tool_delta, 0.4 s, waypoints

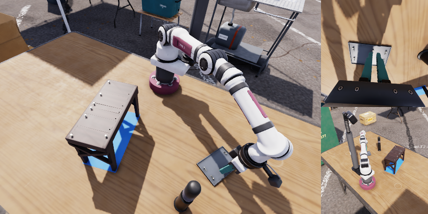R 272 574 210, -9 99 12, -82 -1 -57, 11. Camera 619, 5 76 65, 100 -7 0

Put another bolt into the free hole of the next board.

R504496512502501506500
